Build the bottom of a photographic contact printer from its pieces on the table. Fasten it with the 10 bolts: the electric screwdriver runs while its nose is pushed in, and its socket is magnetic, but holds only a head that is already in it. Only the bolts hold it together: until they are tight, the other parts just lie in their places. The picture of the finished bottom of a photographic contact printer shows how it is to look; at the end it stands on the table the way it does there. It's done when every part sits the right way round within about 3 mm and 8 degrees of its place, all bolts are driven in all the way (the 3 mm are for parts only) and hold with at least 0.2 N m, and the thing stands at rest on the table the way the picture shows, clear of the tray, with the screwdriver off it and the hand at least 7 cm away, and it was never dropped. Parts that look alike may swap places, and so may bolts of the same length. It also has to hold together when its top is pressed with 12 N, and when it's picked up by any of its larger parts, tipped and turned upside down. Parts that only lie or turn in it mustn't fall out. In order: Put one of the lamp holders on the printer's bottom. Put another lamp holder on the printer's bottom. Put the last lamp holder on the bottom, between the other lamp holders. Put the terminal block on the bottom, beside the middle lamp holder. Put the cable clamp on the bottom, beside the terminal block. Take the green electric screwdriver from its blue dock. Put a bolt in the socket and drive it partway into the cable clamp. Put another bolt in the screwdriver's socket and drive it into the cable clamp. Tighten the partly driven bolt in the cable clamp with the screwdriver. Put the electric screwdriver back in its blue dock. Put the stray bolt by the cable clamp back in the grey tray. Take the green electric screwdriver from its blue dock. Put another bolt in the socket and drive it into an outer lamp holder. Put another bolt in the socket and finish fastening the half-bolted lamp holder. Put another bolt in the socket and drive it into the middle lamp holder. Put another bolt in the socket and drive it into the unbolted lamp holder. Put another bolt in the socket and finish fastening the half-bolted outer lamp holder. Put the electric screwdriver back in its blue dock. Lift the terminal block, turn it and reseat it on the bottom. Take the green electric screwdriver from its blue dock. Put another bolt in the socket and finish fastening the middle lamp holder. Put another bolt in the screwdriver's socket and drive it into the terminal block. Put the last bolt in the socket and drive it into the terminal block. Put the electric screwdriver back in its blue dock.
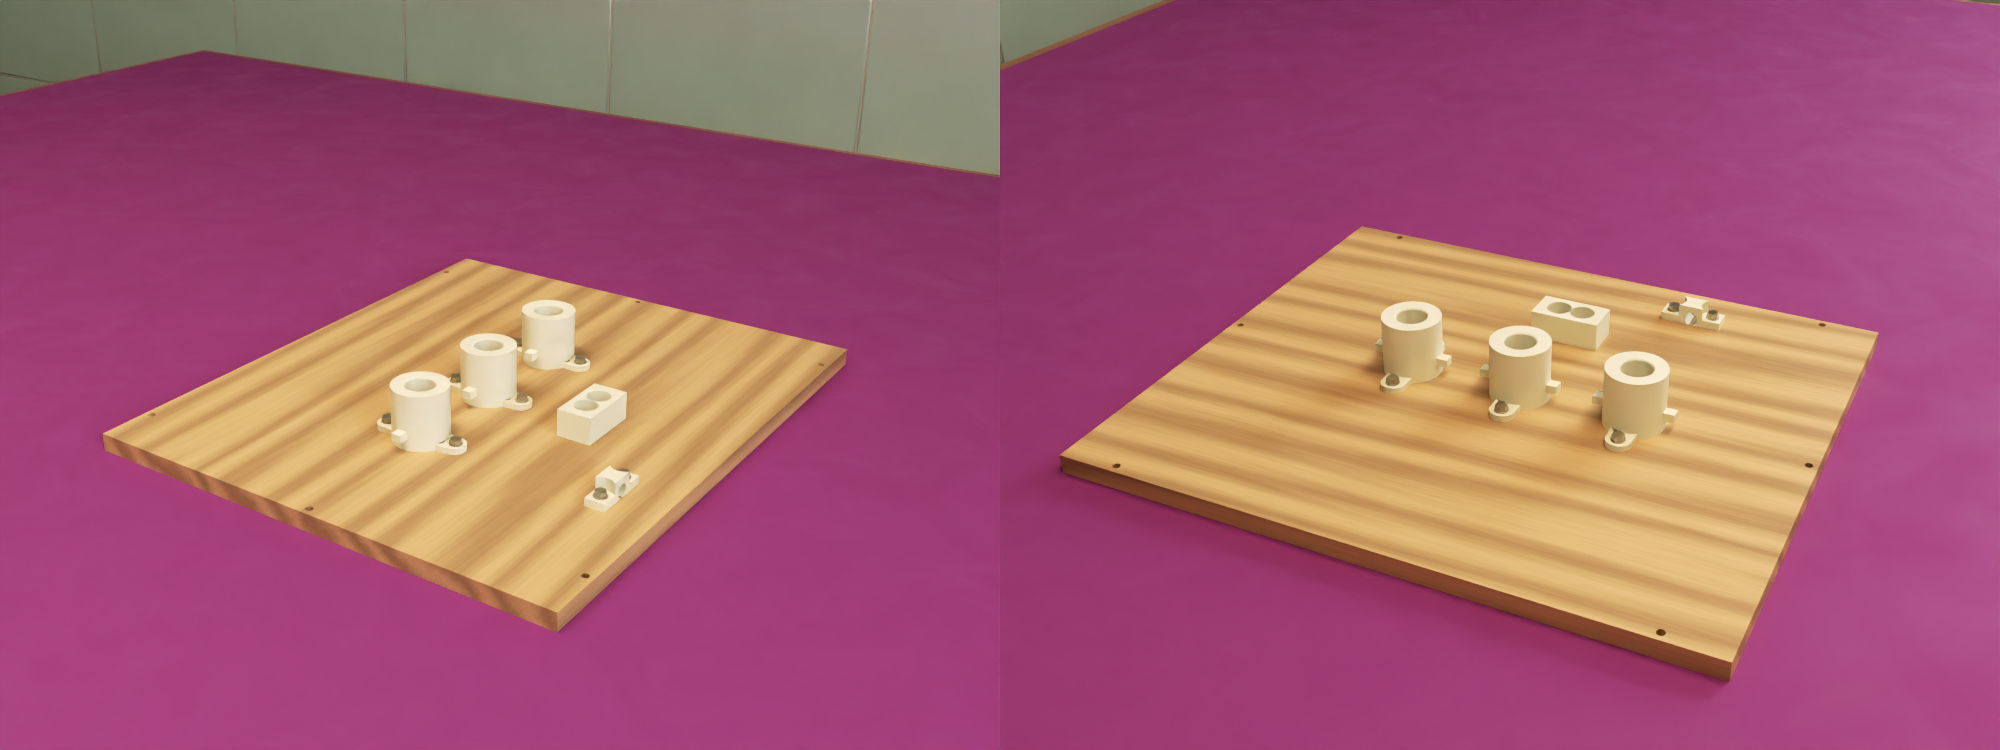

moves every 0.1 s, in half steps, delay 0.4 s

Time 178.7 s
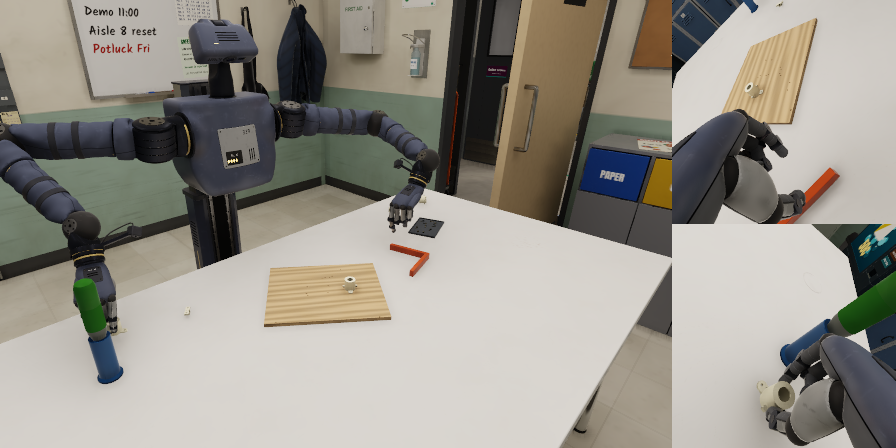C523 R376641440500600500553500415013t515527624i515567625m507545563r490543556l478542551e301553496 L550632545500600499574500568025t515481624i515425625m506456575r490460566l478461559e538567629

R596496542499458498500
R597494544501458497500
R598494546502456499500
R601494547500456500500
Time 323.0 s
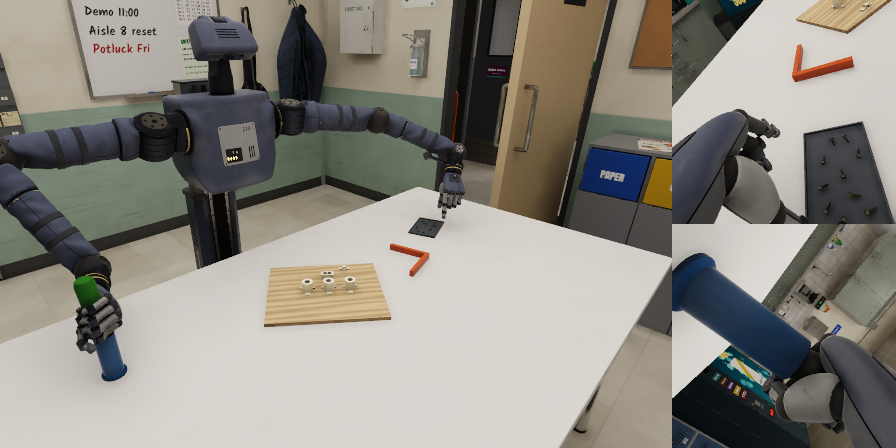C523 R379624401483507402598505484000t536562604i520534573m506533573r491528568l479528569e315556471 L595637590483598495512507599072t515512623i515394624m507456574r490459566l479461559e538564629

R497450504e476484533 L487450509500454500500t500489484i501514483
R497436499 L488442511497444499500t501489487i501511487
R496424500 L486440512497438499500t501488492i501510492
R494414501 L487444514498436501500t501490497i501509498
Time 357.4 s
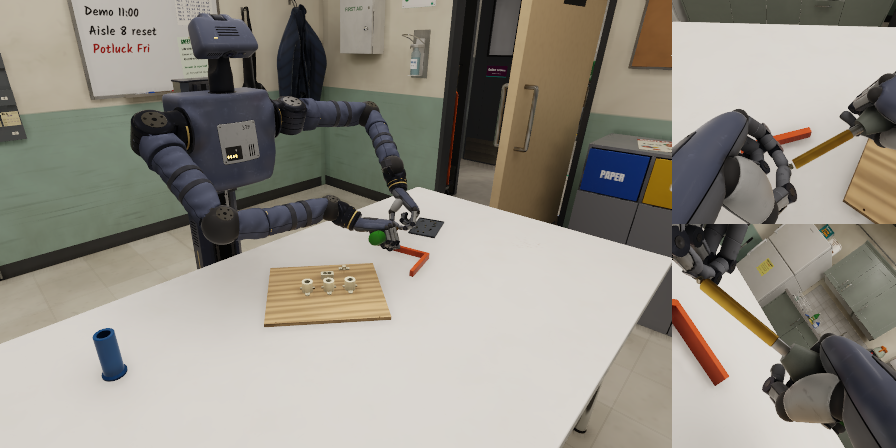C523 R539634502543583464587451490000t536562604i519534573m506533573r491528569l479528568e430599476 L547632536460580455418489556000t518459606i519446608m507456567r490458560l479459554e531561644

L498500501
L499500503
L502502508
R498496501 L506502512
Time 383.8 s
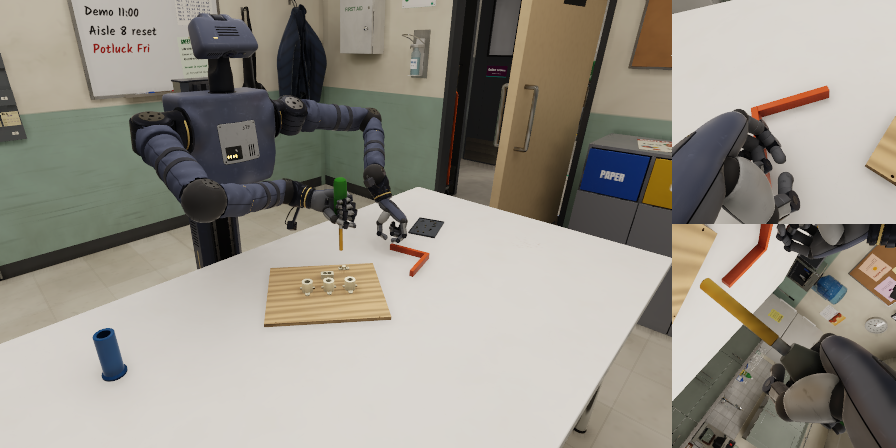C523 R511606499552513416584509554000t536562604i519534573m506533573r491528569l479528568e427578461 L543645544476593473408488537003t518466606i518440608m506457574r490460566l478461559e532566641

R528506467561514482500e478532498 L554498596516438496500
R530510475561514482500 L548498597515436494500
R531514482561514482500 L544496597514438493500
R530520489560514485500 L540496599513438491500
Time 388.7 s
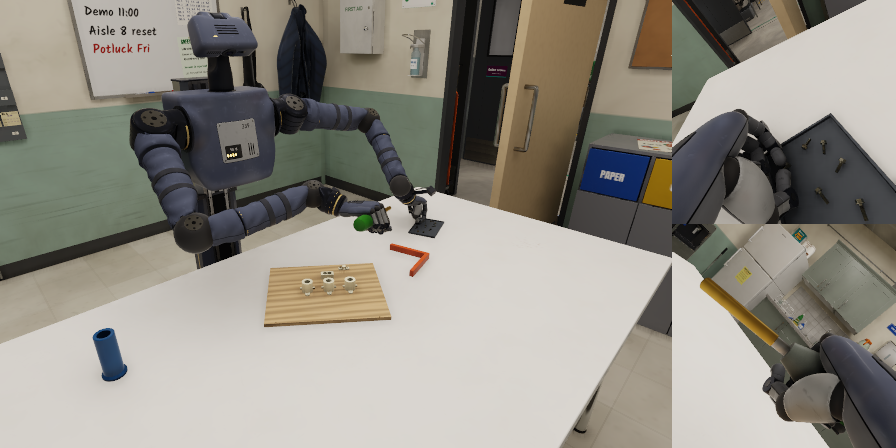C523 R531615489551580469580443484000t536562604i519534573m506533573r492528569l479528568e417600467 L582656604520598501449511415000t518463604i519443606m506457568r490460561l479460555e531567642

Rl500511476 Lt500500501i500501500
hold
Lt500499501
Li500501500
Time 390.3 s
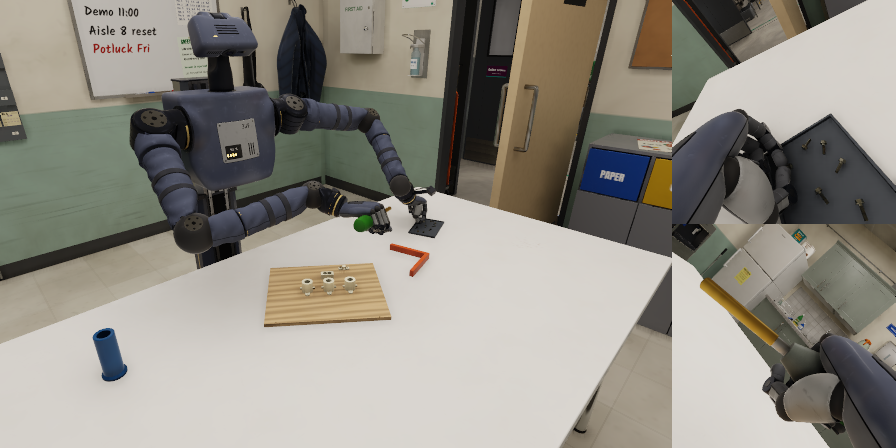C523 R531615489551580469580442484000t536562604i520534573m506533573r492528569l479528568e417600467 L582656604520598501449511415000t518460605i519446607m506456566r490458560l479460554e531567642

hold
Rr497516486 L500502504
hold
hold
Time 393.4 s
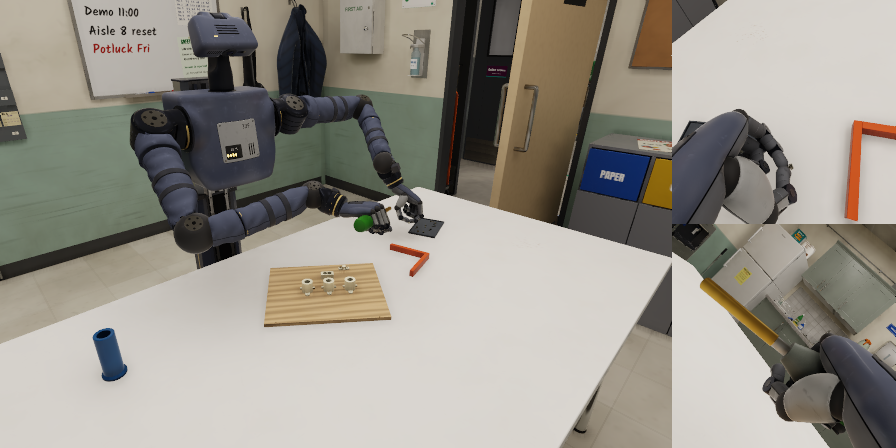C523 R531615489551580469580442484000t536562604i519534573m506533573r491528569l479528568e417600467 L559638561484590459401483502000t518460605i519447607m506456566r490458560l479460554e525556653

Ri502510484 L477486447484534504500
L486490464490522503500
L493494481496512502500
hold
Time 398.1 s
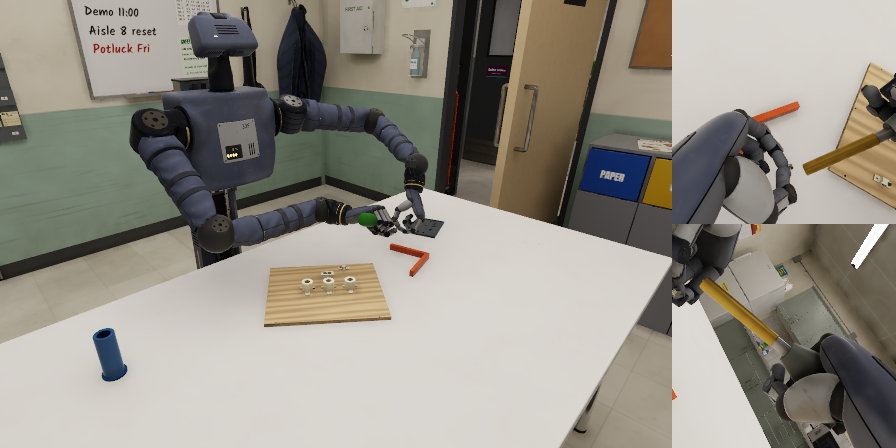C523 R537621502559558443572431505000t536562604i519534573m506533573r491528569l479527568e425606480 L546632536431569479435455561000t518460605i519447607m506456566r490458560l479460554e535566635

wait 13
Ri501510484
hold
hold
hold
R500500500500500500500
R503510496503498496500
R507524492507494492500
R511534487511490487500
R513538486513490486500
R510528493511492490500r498516487
R505514502
R503504505502498499500
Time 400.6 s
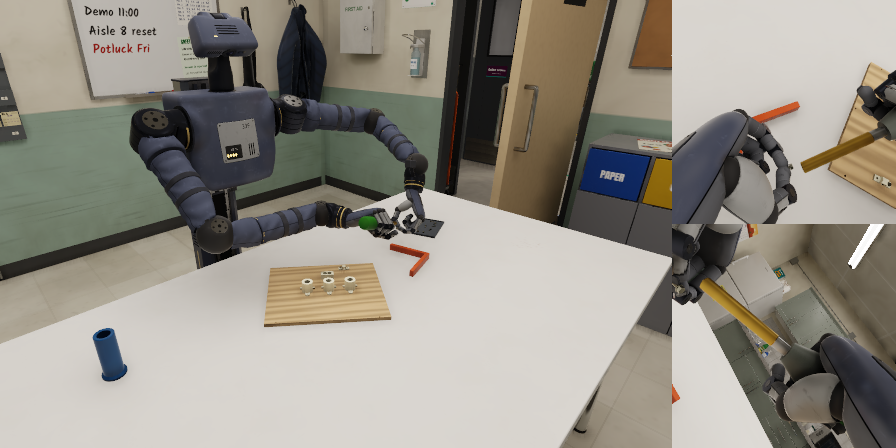C523 R538624501562557446570429505000t536562604i519534573m506533573r491528569l479527568e424608481 L546632537431569479435455561000t518460605i519447607m506456566r490458560l479460554e535566635

R503500505
hold
hold
R498498501i502509483r498516486l500512477
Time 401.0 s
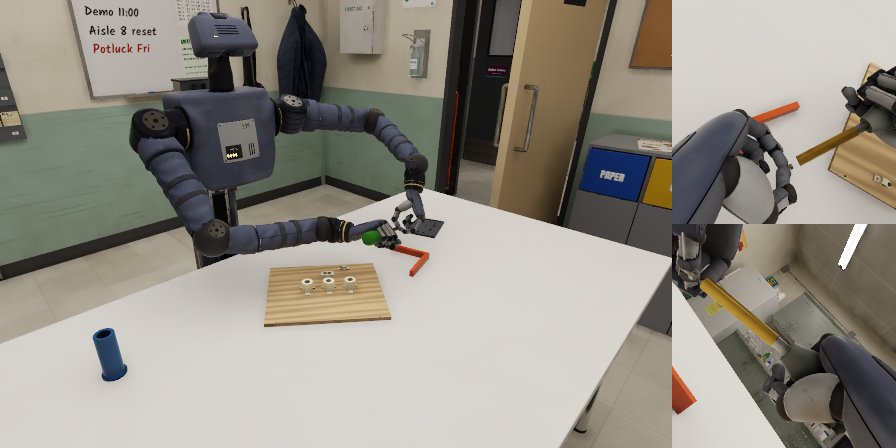C523 R541630500569555453564423503000t536562604i519534573m506533573r491528569l479527568e422610482 L546632536431569479435454561000t518460605i519447607m506456566r490458560l479460554e535566635

hold
hold
hold
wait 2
Rl500511477
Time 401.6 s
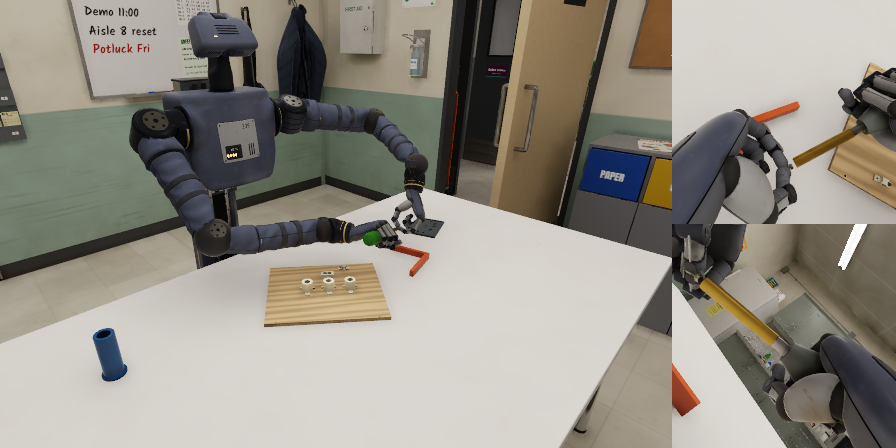C523 R541630501569555453564423503000t536562604i520534572m506533573r491528569l479528568e422610482 L546632536431569479435455561000t518460605i519447607m506456566r490458560l479460554e535566635

hold
hold
Ri502510484
hold
Rm499512483
R498498501
hold
R497500504
Rl499511477
Ri501510484
Rm500512483
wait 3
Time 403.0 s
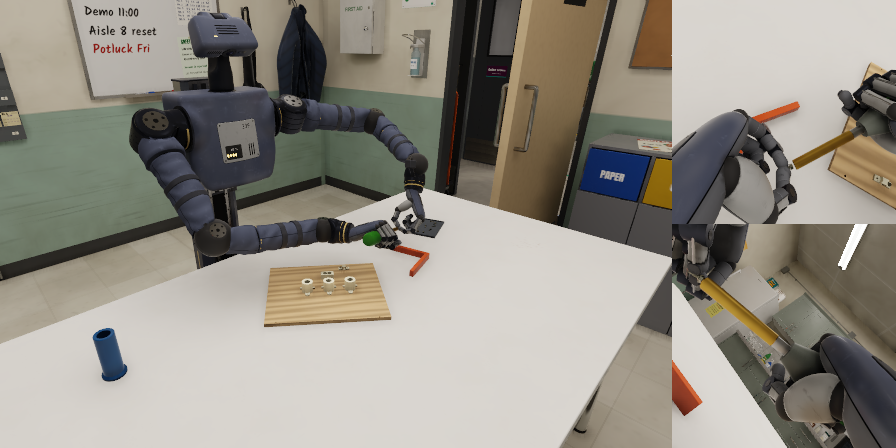C523 R541630501569555453564423503000t536562604i519534573m505533573r491528569l479527568e422610482 L546632536431569479435455561000t518460605i519447607m506456566r490458560l479460554e535566635

Rl500511477
hold
hold
hold
Ri502510484
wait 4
R499498503
R501498506
R501498506
R501498506
hold
R499498503
L498500501
L499502503
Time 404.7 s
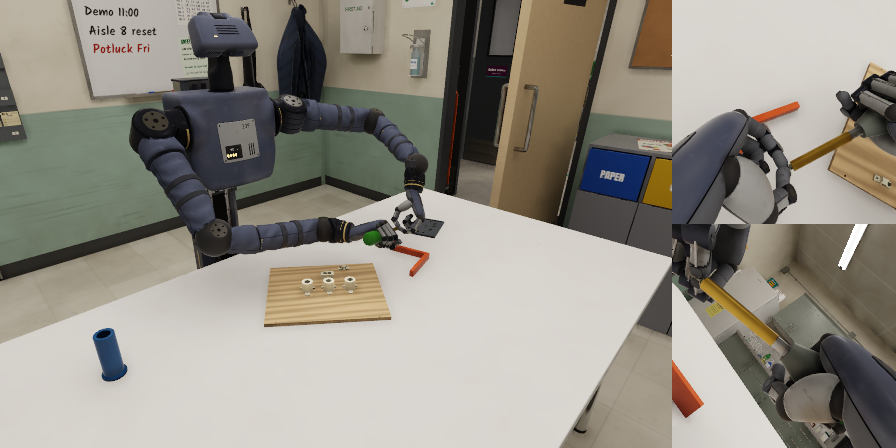C523 R541630502569555453564423503000t536562604i520534573m505533573r491528569l479527568e423610483 L546632536431569479435455561000t518460605i519447607m506456566r490458560l479460554e535566635

L504502507
L506504512
L509504518
L509504518
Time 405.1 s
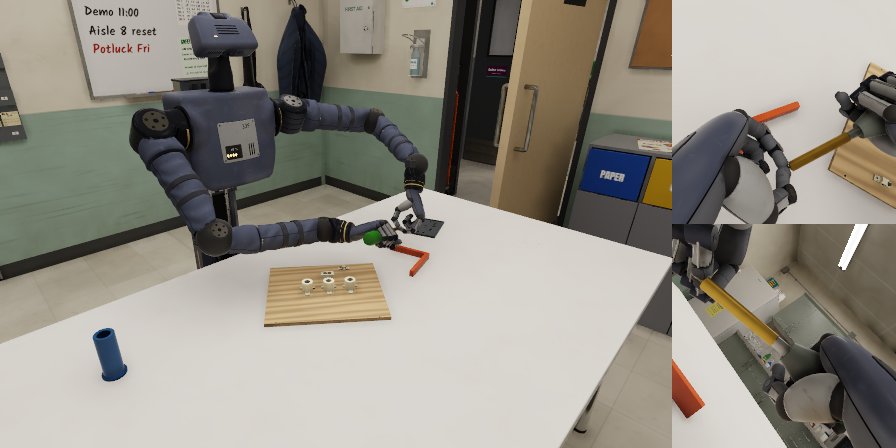C523 R542631502569555453564423504000t536562604i520534573m505533573r491528569l479527568e423611483 L546632537431569479435455561000t518460605i519447607m506456566r490458560l479460554e535566635

L509502513
L505502509t500499500i500501500
R500500500500500500500 L497500499
L496498497
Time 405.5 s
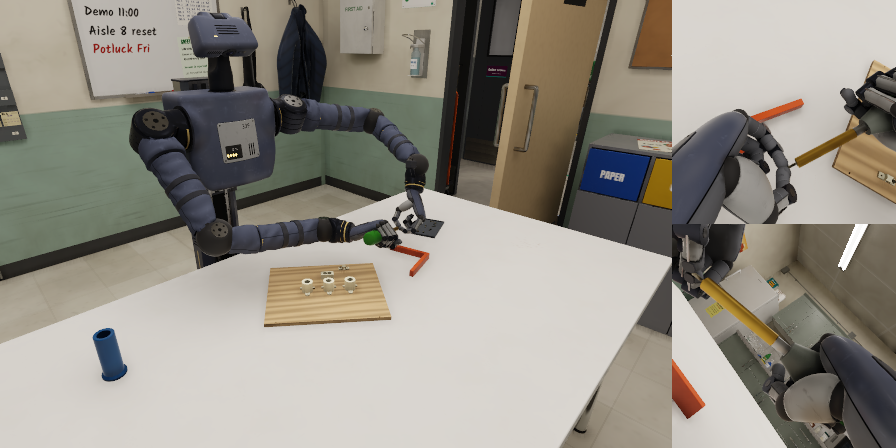C523 R542631502569555453564423504000t536562604i520534573m505533573r491528569l479527568e423611484 L547633539431569479435455561000t518460605i519447607m506456566r490458560l479460554e535566636

R498498501 Li500502499
L500498500
Lt500498499
hold
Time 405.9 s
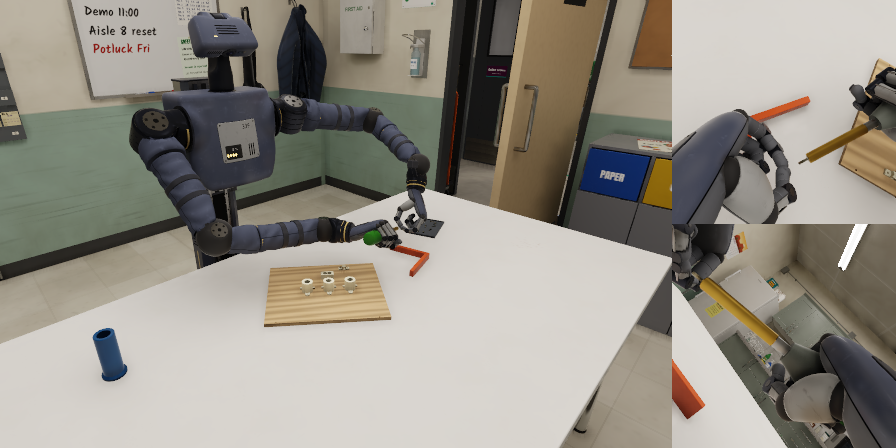C523 R542631502569555453563423503000t536562604i520534573m505533573r491528569l479527568e423611484 L549633541431569479435454561000t518459605i519447607m506456566r490458560l479460554e534566637

hold
hold
hold
hold
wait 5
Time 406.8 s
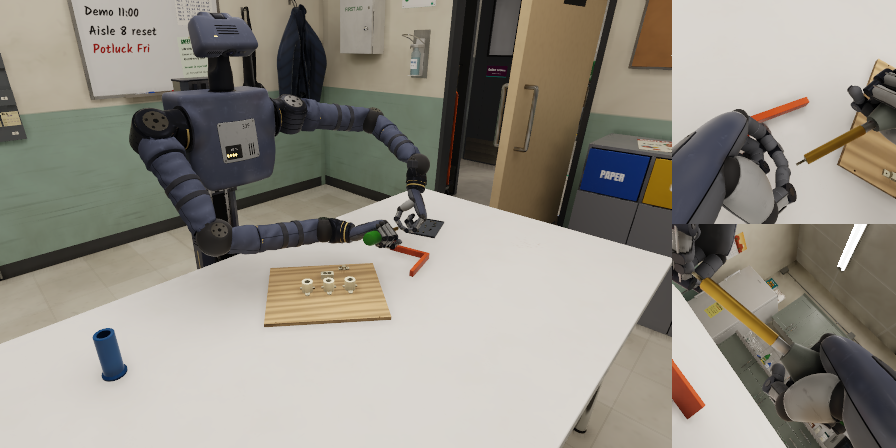C523 R542631502570555453563423504000t536562604i520534573m505533573r491528569l479527568e423611484 L548633540431569479435455561000t518459605i519448607m506456566r490458560l479460554e535566637

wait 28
R496496497 L498500501t500499500i500501500m500500501
R492490493496500502500 L499502503499500498500t500501500i500499500m500501503r500500502l500500502
R484476486489498506500 L495506503498502492500t500505501i499495501m500501505r499500504
R475458482479498511500 L485514497495504482500t500506501i499494501m500499504l500501505
R464440478468498517500 L468522487492506472500t500506501i499494501m500499504r500500502
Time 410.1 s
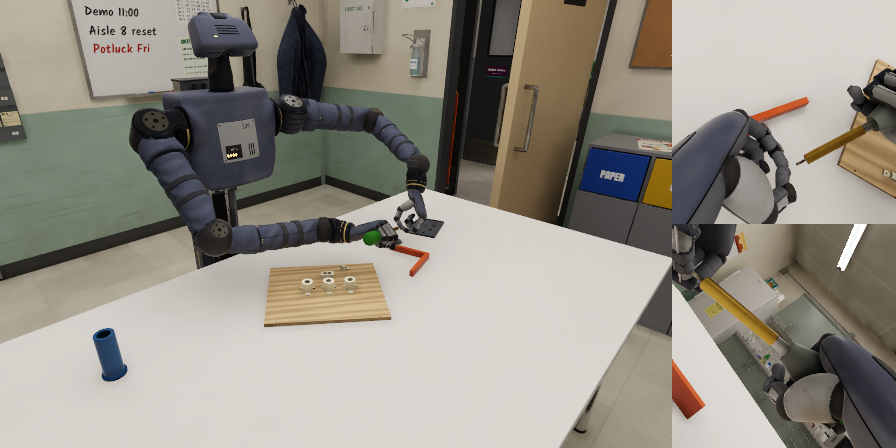C523 R542631502570555453563423504000t536562604i520534573m505533573r491528569l479527568e423611484 L548633540431569479435455561000t518459605i519448607m506456566r490458560l479460554e535566637

R457424482457496522500i501510484e491444435 L453528475488508464500m500500502r500500502
R457418486452494525500 L445530468485510458500i500498500m500500502l500500501
R461424493449494527500 L442530467486512460500m500500501
R463436499447496528500e513426455 L446528470488510464500r500501501
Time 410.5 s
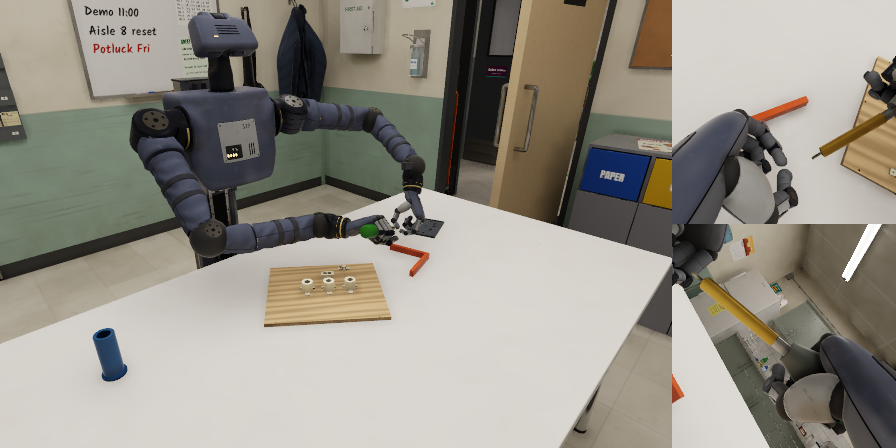C523 R538624499567552448567427513000t536562604i520534573m505533573r491528569l479527568e421609479 L547636540437575478433462563000t518464606i518442608m506456571r490458563l479461557e534565638

R465456507445496529500 L458522476490508472500m500501501
R466476513443496529500 L471514483492506480500
R467502519442494532500e524450490 L486506491495502487500
R469520523441494530500
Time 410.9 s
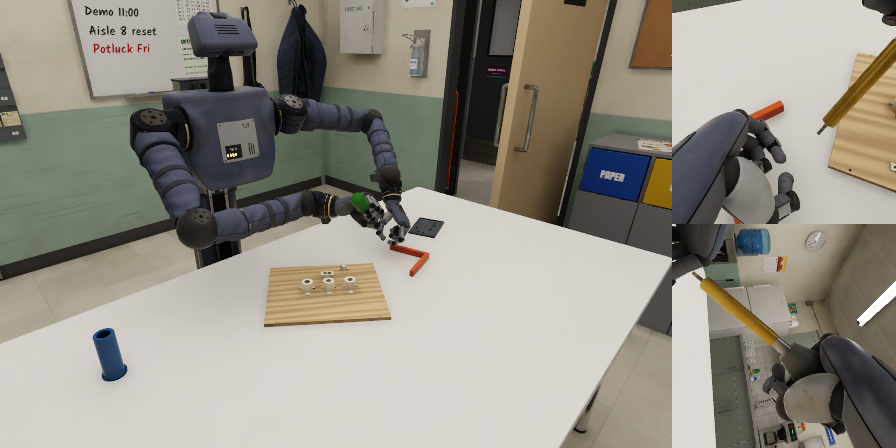C523 R529608496562542433577449539000t536562604i519534573m505533573r491528569l479527568e419597466 L536643533459587475431488571004t517466607i518440608m506456574r490459565l478461559e533567638

R472534524450496526500i502510484
R475538522461496520500e523488513
R481538516474498516500
R488536508485500510500
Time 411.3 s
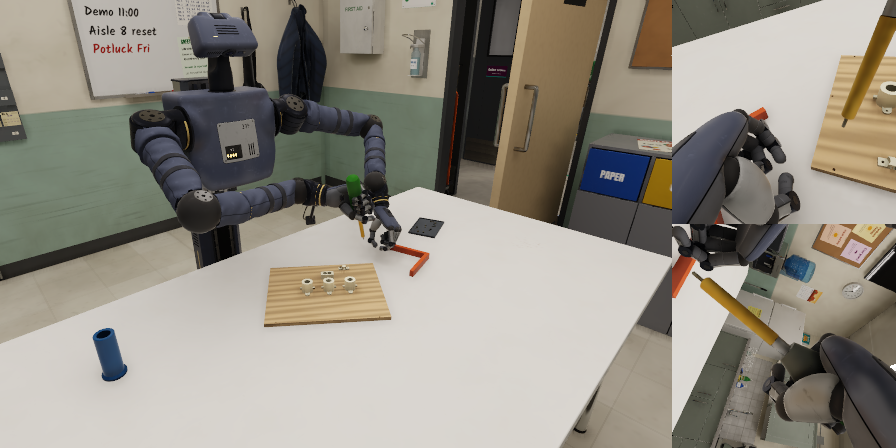C523 R521605498558522422582487556000t536562604i519534573m505533573r491528569l479527568e423584461 L531645530470591471432501574003t518467607i518440608m506457575r490459566l478461559e533572637

R493532504494500505500
R496526500
R497518499
R500512500
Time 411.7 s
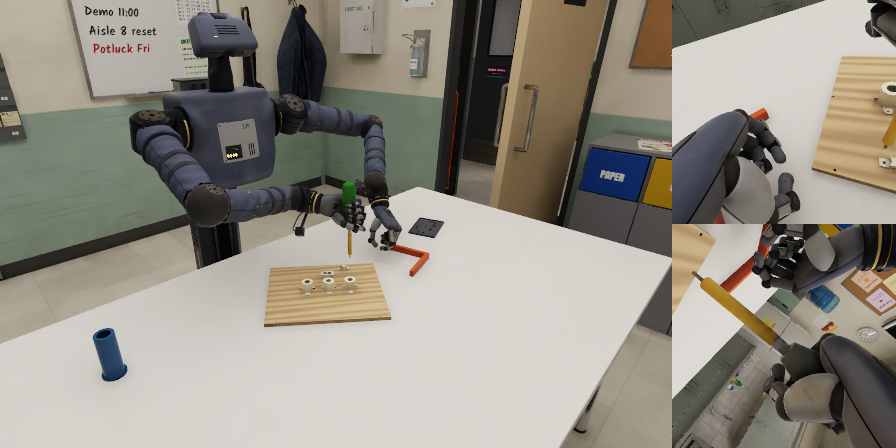C523 R517612502558508419580513558000t536562604i519534573m505533572r491528569l479527568e427581463 L532645530470591471432501573003t518467607i518440608m506457575r490459566l478461559e533572637

R500504500
hold
hold
hold
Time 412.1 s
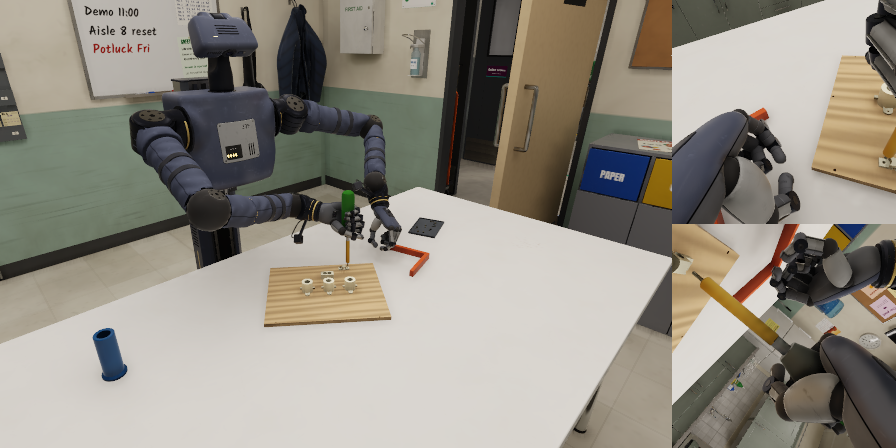C523 R516617502558507419580515558000t536562604i519534573m505533572r491528569l479527568e427584464 L532645530470591471432501573003t518467607i518440608m506457575r490459566l478461559e533572637

hold
hold
hold
Rr497516486
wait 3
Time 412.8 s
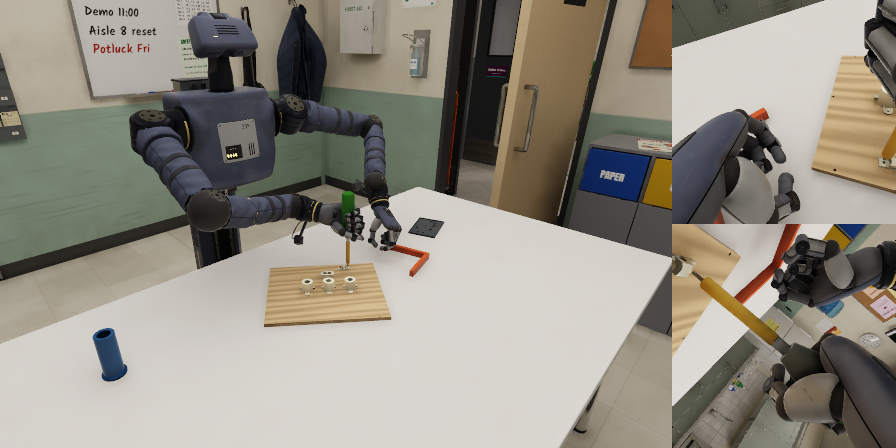C523 R516618502558507419580515558000t536562604i519534573m505533572r491528569l479527568e427585465 L532645530470591471432501573003t518467607i518440608m506457575r490459566l478461559e533572637

hold
hold
Rr498516486
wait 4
R498500501
R498504501503500501500
R498506501
hold
R500500500
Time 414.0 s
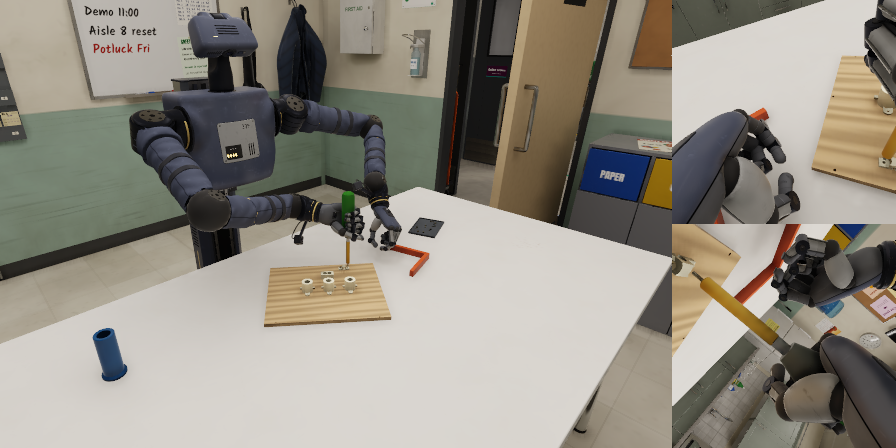C523 R516618502558507419580515558000t536562604i519534573m505533572r491528568l479527568e427585465 L532645530470591471432501573003t518467607i518440608m506457575r490459566l478461559e533572637

R500502500r498516486
hold
R501502502i502510485
R502502499
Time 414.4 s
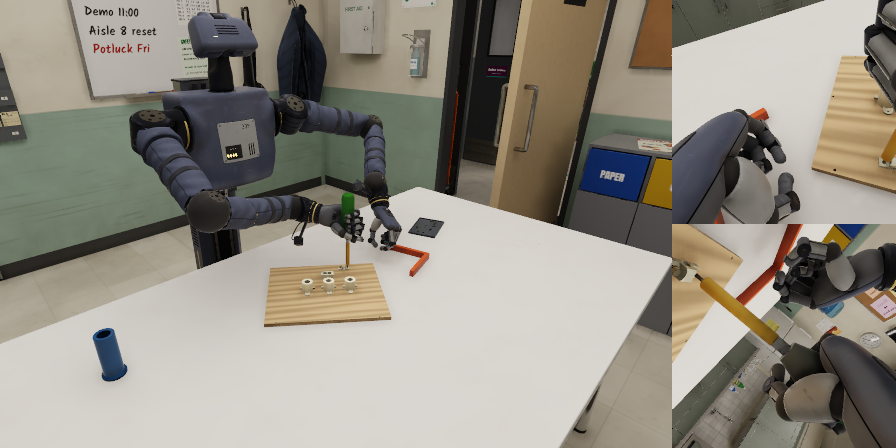C523 R516619502558508419580515558000t536562604i519534573m505533572r491528568l479527568e427586465 L532645530470591471432501573003t518467607i518440608m506457575r490459566l478461559e533572637

R499502498
hold
R500504500
hold
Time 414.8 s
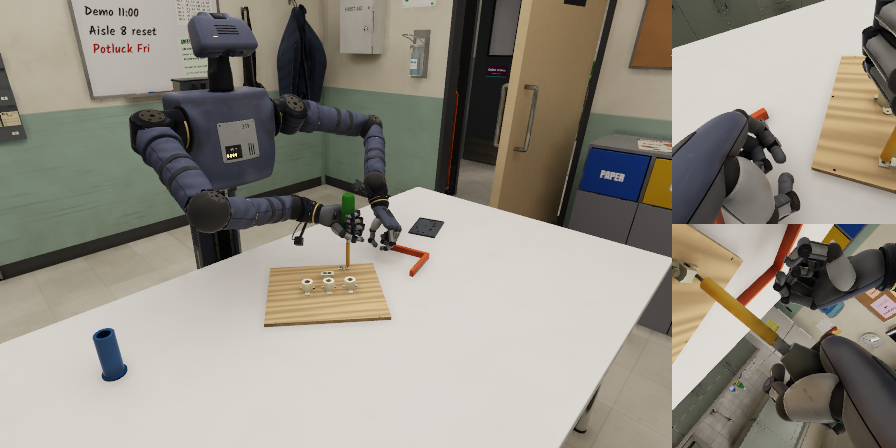C523 R516619503558508419580515558000t536562604i520534573m505533572r491528568l479527568e427586465 L532645530470591471432501573003t518467607i518440608m506457575r490459566l478461559e533572637

R498504501
Ri502510484
R497504499
R499504498
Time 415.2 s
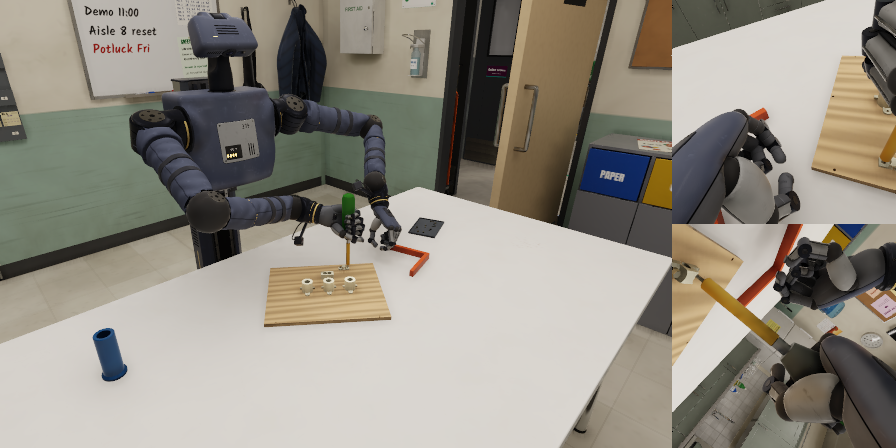C523 R517620502558509419580515558000t536562604i520535573m505533573r491528568l479527568e427586465 L531645530470591471432501573003t518467607i518440608m506457575r490459566l478461559e533572637

R500504500
hold
Rr498516486
hold
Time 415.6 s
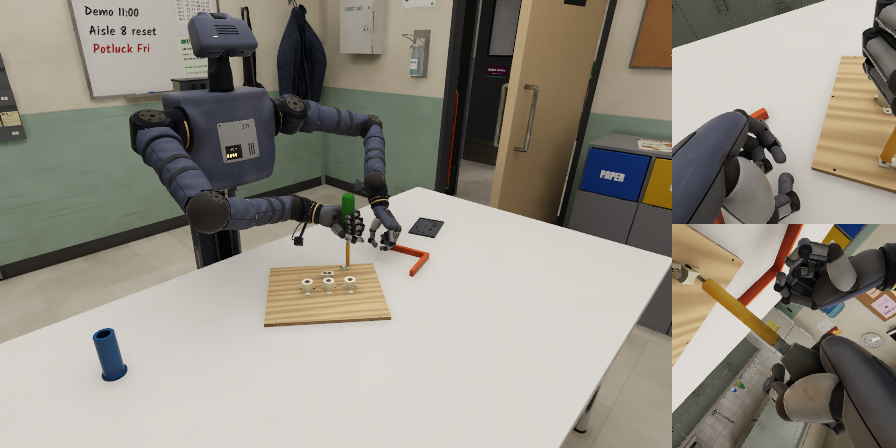C523 R516620502558509419580515558000t536562604i520535573m505533573r491528568l479527568e427586465 L532645530470591471432501573003t518467607i518440608m506457575r490459566l478461559e533572637

hold
Ri501509484
hold
hold
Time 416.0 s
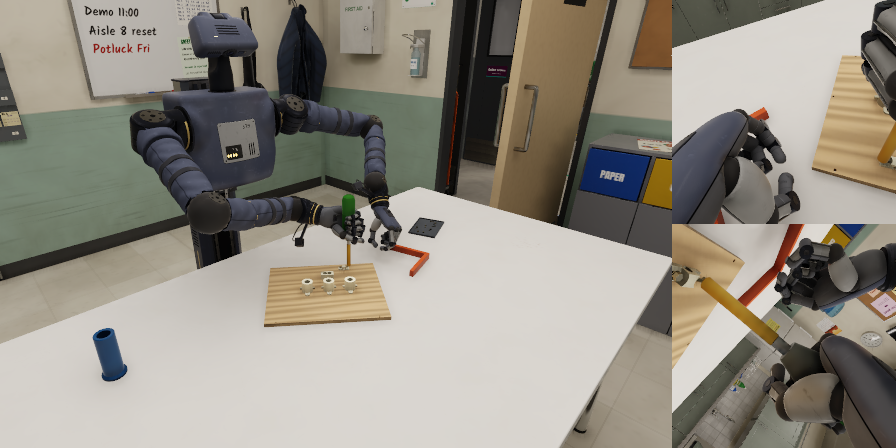C523 R517620502557508419580514558000t536562604i520535573m505533573r491528568l479527568e427587465 L532645530470591471432501573003t518467607i518440608m506457575r490459566l478461559e533572637

hold
hold
hold
hold
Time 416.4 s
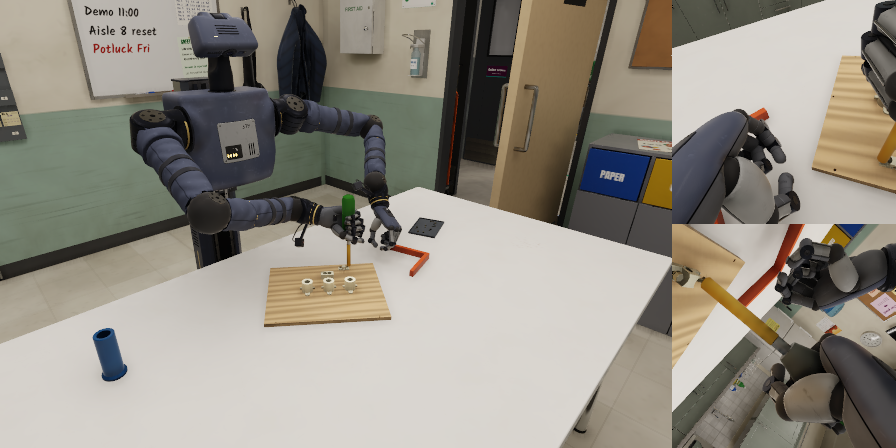C523 R517620502557508418580514558000t536562604i519535573m505533573r491528568l479527568e427587465 L532645530470591471432501573003t518467607i518440608m506457575r490459566l478461559e533572637

hold
R497498499
R495500498502500504500
hold
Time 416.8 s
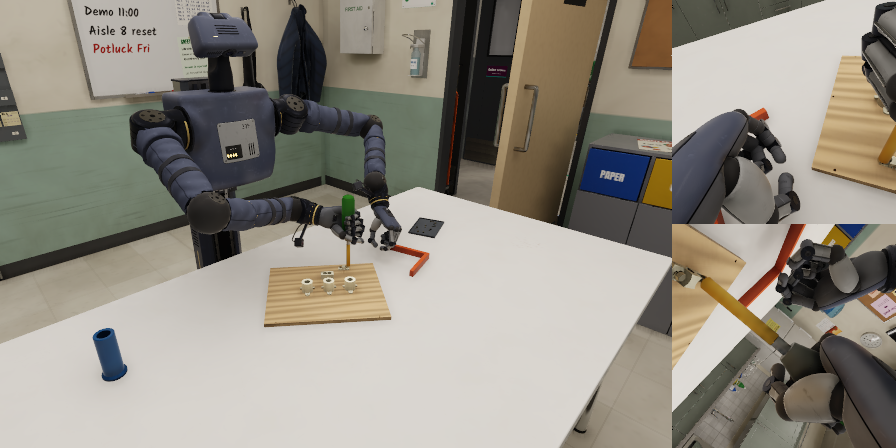C523 R516620502558508419580515558000t536562604i519535573m505533573r491528568l479527568e427587465 L532645530470591471432501573003t518467607i518440608m506457575r490459566l478461559e533572637

R497500499
R500500500
R500502500
hold
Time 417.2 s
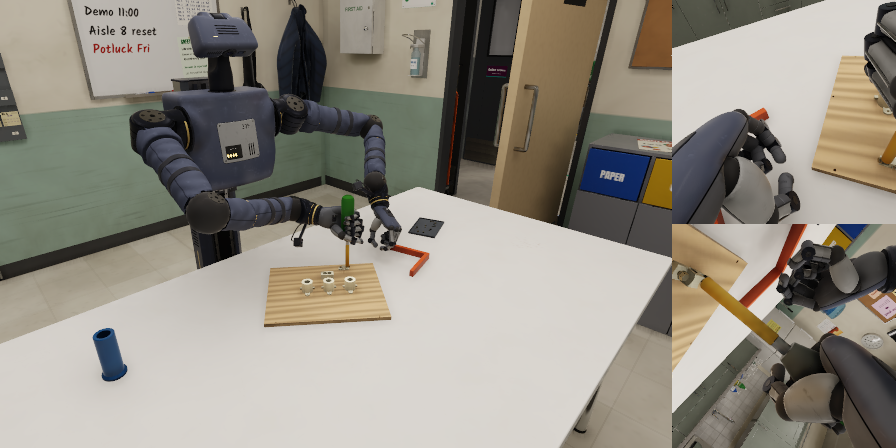C523 R516621502557509419580516558000t536562604i519535573m505533572r491528568l479527568e427586465 L532645530470591471432501573003t518467607i518440608m506457575r490459566l478461559e533572637

R502502499i502509483
hold
R499502498
R497502499
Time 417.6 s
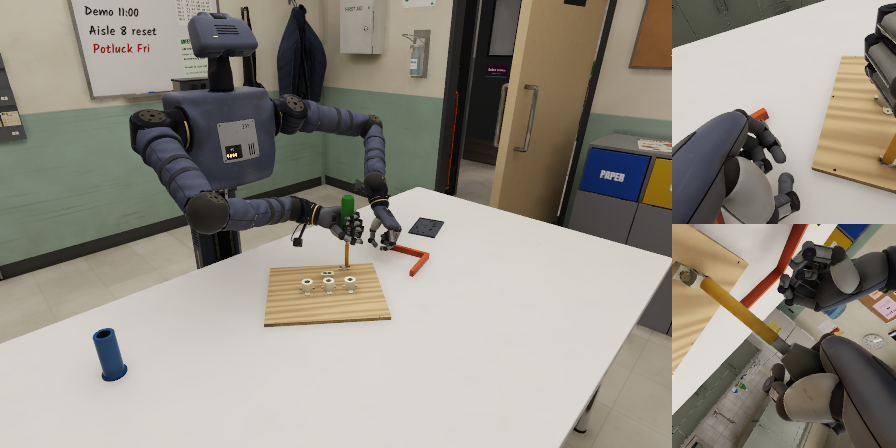C523 R516621502558509419580516558000t536562604i519535573m505533572r491528568l479527568e426586465 L532645530470591471432501573003t518467607i518440608m506457575r490459566l478461559e533572637

R498502501
R499502503
R498502501
Re503496501
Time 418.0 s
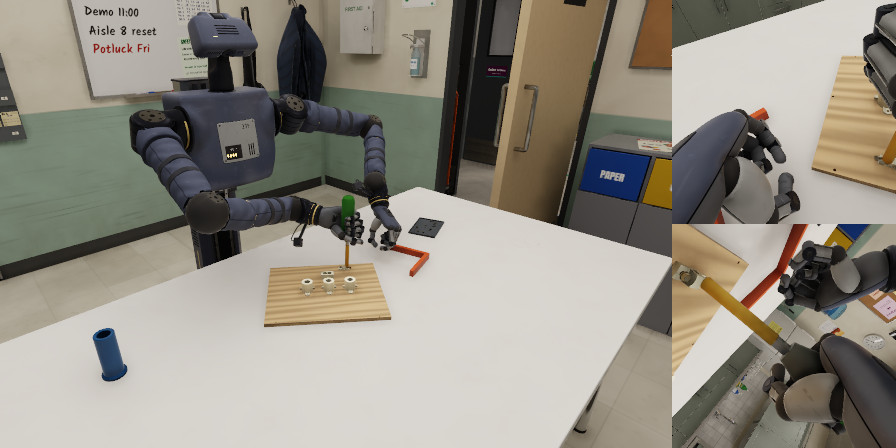C523 R516621502557510419580516558000t536562604i520534573m505533572r491528568l479527568e426586465 L532645530470591471432501573003t518467607i518440608m506457575r490459566l478461559e533572637

R500504500
hold
hold
hold
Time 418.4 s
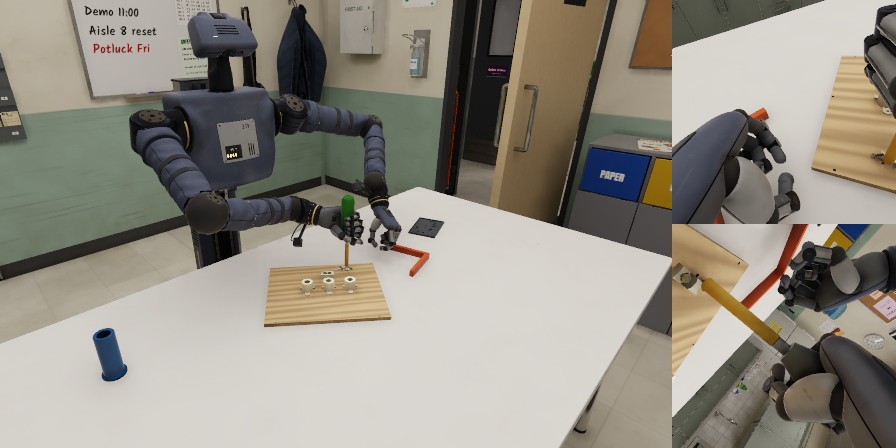C523 R516621502557510419580516558000t536562604i520534573m505533572r491528568l479527568e426586465 L532645530470591471432501573003t518467607i518440608m506457575r490459566l478461559e533572637

hold
hold
hold
hold
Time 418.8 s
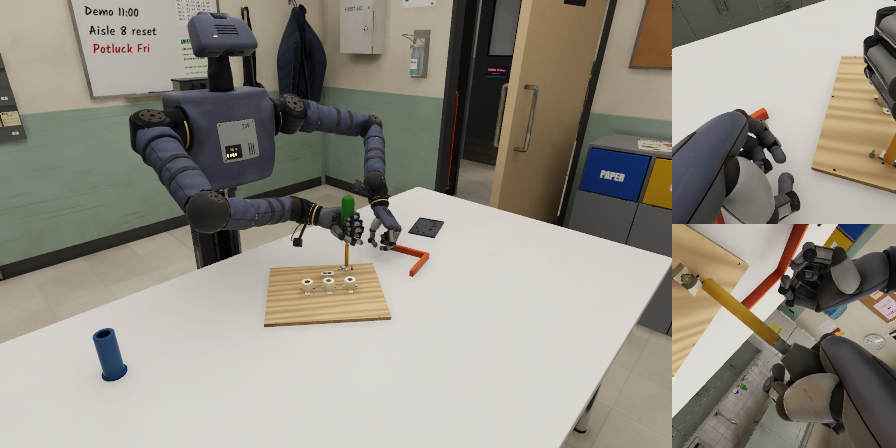C523 R516621502557510419580516558000t536562604i520534572m505533572r491528568l479527568e427586465 L531645530470591471432501573003t518467607i518440608m506457575r490459566l478461559e533572637

hold
hold
hold
Rt498503498
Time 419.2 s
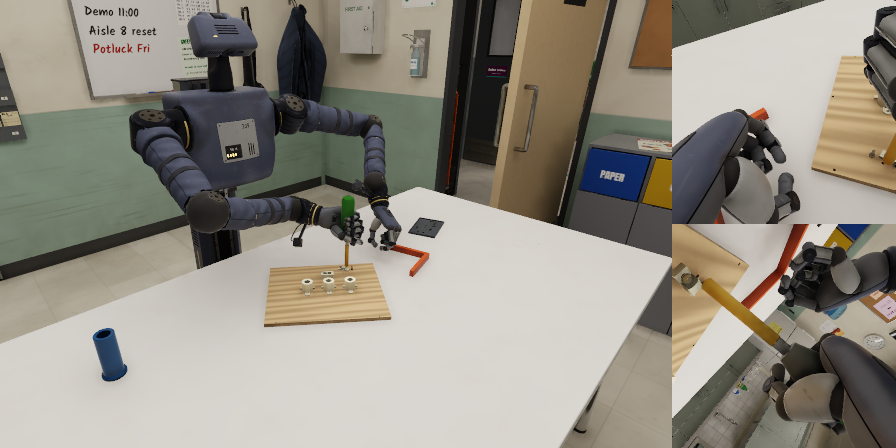C523 R516621502557510419580516558000t536562604i520534572m505533572r491528568l479527568e427586465 L531645530470591471432501573003t518467607i518440608m506457575r490459566l478461559e533572637

Rr498516487
R498498501502500499500
R500498500
R500496500
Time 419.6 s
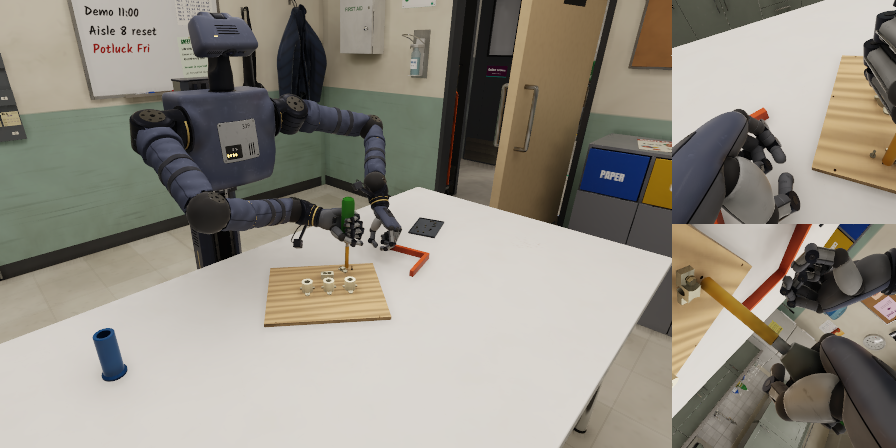C523 R516622502557509419580516558000t536562604i520534572m505533572r491528568l479527568e427586465 L532645530470591471432501573003t518467607i518440608m506457575r490459566l478461559e533572637

R496492502500500500500
R496490502
R500494500502500499500
R504498498
